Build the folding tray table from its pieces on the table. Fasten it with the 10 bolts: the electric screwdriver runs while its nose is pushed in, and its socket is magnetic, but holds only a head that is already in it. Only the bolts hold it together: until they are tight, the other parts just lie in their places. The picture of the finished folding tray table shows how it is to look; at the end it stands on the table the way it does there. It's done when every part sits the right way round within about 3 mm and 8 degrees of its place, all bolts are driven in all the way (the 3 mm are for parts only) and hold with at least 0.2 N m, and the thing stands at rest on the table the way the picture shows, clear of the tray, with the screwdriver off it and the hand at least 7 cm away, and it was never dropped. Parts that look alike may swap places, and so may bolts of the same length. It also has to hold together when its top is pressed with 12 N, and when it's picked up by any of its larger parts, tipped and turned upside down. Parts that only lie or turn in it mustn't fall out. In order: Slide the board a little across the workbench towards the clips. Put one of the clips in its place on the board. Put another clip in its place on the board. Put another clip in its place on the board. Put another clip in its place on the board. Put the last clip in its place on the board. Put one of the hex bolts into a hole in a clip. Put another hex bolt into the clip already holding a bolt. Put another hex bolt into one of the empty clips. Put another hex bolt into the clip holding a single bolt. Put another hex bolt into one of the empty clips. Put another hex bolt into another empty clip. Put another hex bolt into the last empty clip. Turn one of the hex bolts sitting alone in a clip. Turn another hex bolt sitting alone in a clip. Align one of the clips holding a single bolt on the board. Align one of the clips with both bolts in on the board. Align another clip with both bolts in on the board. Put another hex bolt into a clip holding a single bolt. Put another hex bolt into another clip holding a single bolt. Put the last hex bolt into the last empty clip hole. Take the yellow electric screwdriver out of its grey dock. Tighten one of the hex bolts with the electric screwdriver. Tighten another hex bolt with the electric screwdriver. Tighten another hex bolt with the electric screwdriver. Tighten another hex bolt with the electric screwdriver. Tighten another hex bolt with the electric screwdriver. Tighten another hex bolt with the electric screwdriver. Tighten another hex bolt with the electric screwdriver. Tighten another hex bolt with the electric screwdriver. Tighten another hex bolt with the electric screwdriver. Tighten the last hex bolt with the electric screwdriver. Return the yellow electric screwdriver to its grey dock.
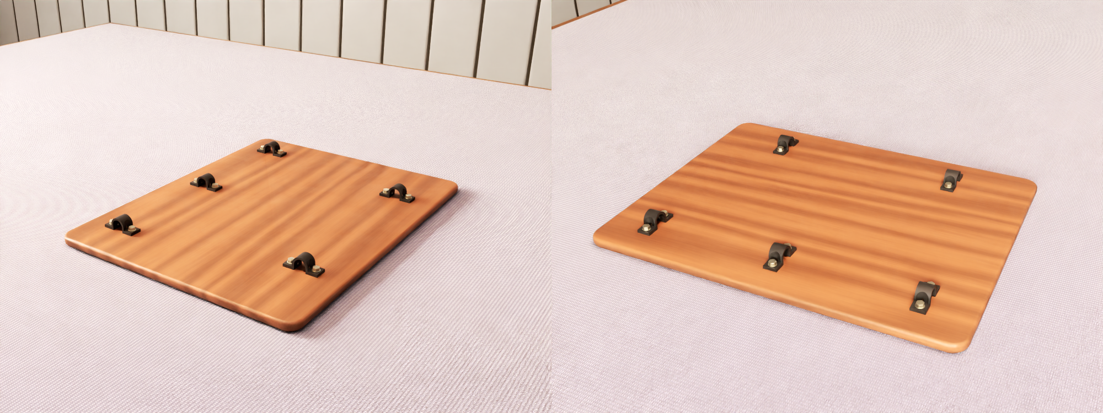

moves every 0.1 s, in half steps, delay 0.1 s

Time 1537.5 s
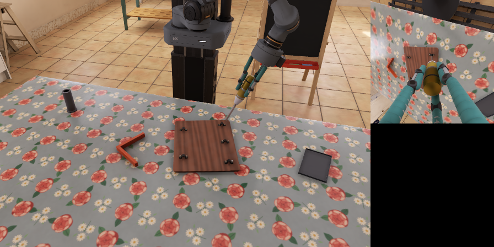C537 R558647497461592499568529568036e554540528

R476496509 B500512500
R479496508 B500511500
R481498507 B500510500
R486498506 B500508500
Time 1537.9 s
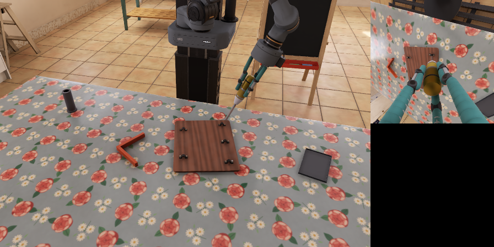C537 R558647497461592499568529568036e556538527

R488498505 B501507500
R491498503 B501505500
R494498500
hold
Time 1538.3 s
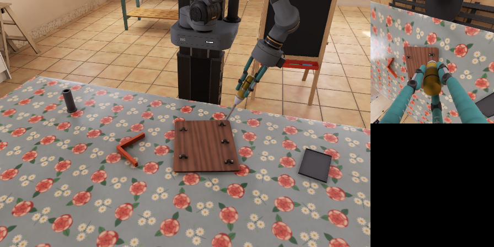C537 R558647497461592499568529568036e557537526

hold
hold
hold
hold
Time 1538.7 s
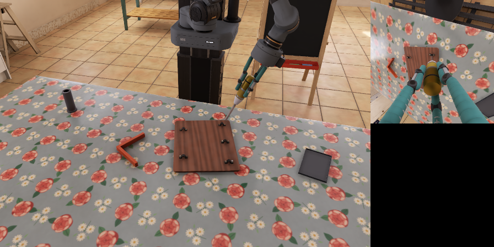C537 R558647497461592499568529568036e557537526

hold
hold
hold
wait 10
R495496490499500496500
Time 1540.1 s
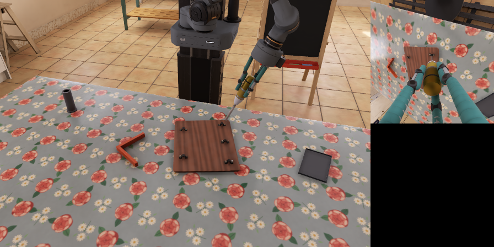C537 R558647497461592499568529568036e557537526

R487496475500500492500
R473494452501500484500
R465492432500500475500
R457488415499500468500
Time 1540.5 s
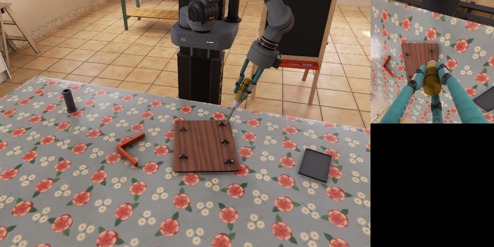C537 R552646485475597500571519568036e547535522

R457486409500500466500
R461488417499500470500
R469490432498500474500
R479492454497500482500
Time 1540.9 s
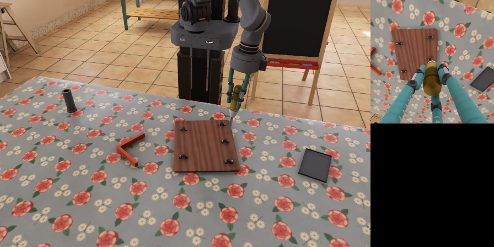C537 R545644470494600500573504568036e530536514

R484492470499500489500
R494494486
hold
hold
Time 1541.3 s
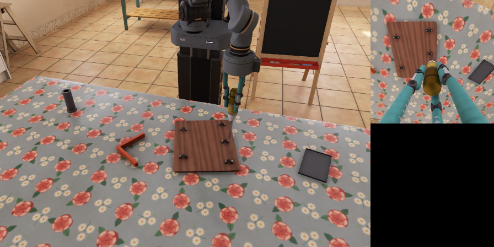C537 R543644466499600500573501568036e526537512

hold
R500498500
hold
hold
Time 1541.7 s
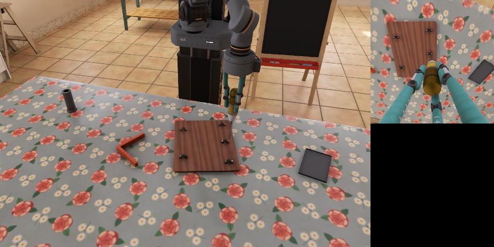C537 R543644466499600500573501568036e527537512

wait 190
R500500500501500498500
R496510501504500499500
R492526500509500499500
R494528500509500497500
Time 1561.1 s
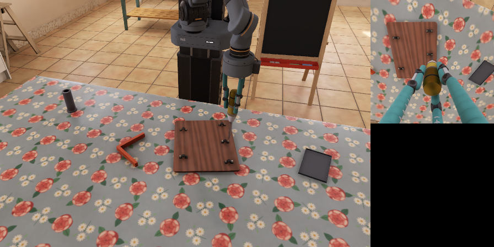C537 R542647466500600503573498568036e526540509

R496516501
hold
R501496503
hold
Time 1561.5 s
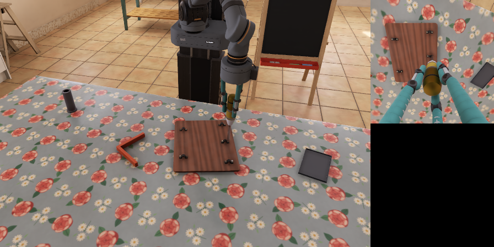C537 R542649466501600505573496568036e526542507

hold
hold
hold
hold
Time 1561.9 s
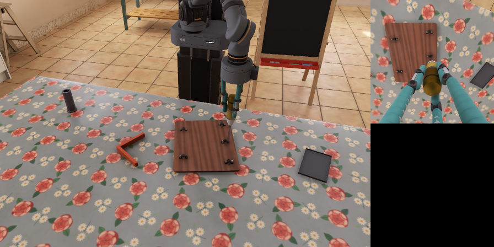C537 R542649466501600506573496568036e526542507

hold
hold
hold
hold
hold
hold
hold
R499496502
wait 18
R499500502
hold
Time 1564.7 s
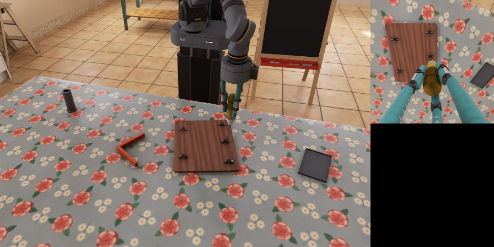C537 R542649466501600506573496568036e526542508

hold
R500498500
hold
hold
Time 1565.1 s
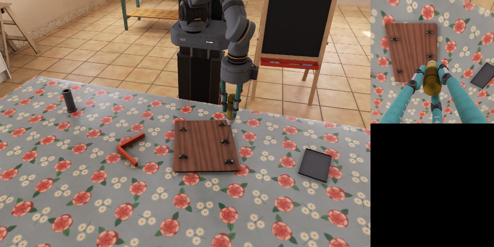C537 R542649466501600506573495568036e526542507

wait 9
R500500500
R500502500
R500506500
hold
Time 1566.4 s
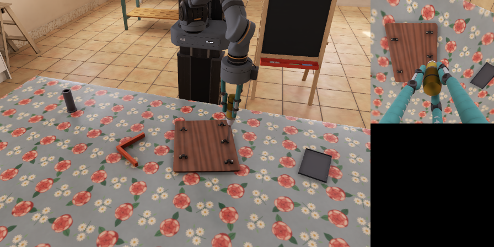C537 R542650466501600506573495568036e526542507

R500506500
hold
R500506500
R500506500500500500500
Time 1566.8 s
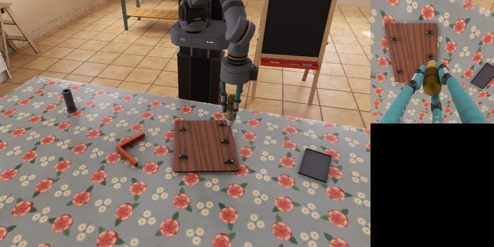C537 R542650466501600506573496568036e526542507

hold
R501506504500500500500
R500506506497500501500
R501504509496500501500
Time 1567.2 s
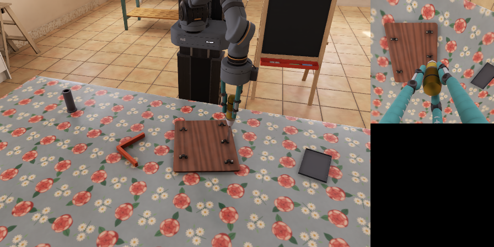C537 R542650466501600504573497568036e526541508

R501506509496500501500
R502506507496500501500
R502506507496500499500
R500506506
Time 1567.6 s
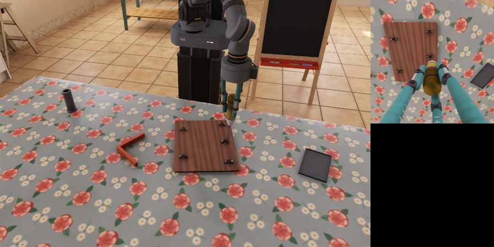C537 R542650468500600500573500568036e526539510

R501506504498500499500
hold
hold
hold
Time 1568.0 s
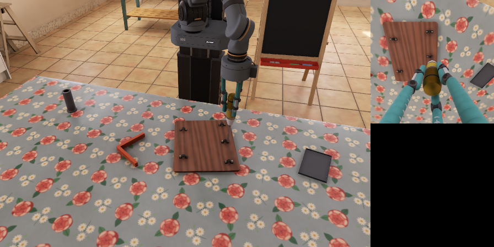C537 R542651469500600499573501568036e527538511

hold
hold
hold
hold
